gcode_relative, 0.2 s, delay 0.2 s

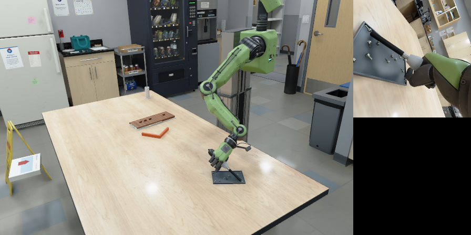R 195 -651 25, -44 -31 -84, 28 -94 20, 0, tips 35 63 103, 20 36 70, 6 35 69, -9 32 64. Base. Camera 861 -1538 778, -65 65 -40, 71 70 -4

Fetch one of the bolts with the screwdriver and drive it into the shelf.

G91 G1 X1.6 Y-2.3 Z1.2 A0.1 B-0.1 C0.8 S0.0
